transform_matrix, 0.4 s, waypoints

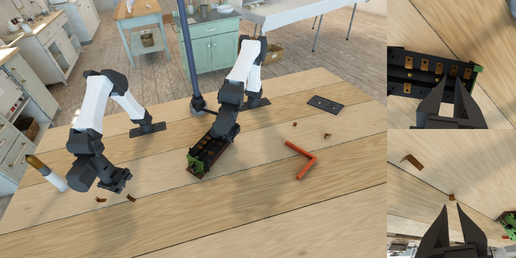R 418 -407 63, 20 25 -95, -78 62 0, 23. L 278 8 82, -14 -12 -98, -62 78 -1, 22. Camera 820 -148 682, -70 9 -70, 23 97 -11
right matrix: -0.593 -0.781 0.196 0.418 -0.740 0.625 0.248 -0.407 -0.316 0.003 -0.949 0.063; gripper: 0.023
left matrix: -0.771 -0.621 -0.139 0.278 -0.610 0.784 -0.117 0.008 0.182 -0.005 -0.983 0.082; gripper: 0.022

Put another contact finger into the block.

right matrix: -0.593 -0.781 0.196 0.418 -0.740 0.625 0.248 -0.407 -0.316 0.002 -0.949 0.063
left matrix: -0.771 -0.621 -0.141 0.277 -0.610 0.784 -0.115 0.009 0.182 -0.003 -0.983 0.084; gripper: 0.028
